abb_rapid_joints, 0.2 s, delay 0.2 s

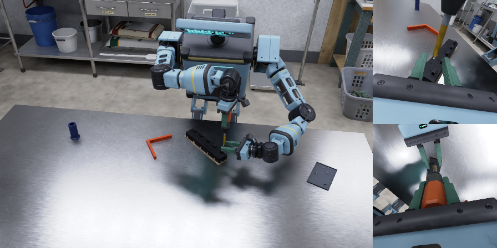R joints 127 -1 -80 78 94 -100 9, 485 74 234, 1 0 -100, 94 -34 1, 33. L joints 77 37 -56 82 132 -75 94, 487 82 95, -33 -92 -24, -94 34 0, 33. Torso joints 369. Base. Camera 1673 74 1133, -78 -11 -61, -14 99 0
T_ROB_R: MoveAbsJ [126.6,-0.8,-80.5,78.2,94.3,-100.5,9.5], vmax, fine, tool0;
T_ROB_R: g_MoveTo 33.3;
T_ROB_L: MoveAbsJ [77.0,36.5,-56.1,82.2,132.5,-74.6,93.9], vmax, fine, tool0;
T_ROB_L: g_MoveTo 32.8;
Set_torso [369.1];
Set_base [0.0,0.0,0.0];

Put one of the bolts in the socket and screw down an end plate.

T_ROB_R: MoveAbsJ [125.3,0.2,-81.0,80.1,93.5,-99.7,10.2], vmax, fine, tool0;
T_ROB_R: g_MoveTo 0.2;
T_ROB_L: MoveAbsJ [78.6,37.5,-59.1,85.4,126.4,-71.8,97.1], vmax, fine, tool0;
Set_base [0.0,-0.1,0.0];
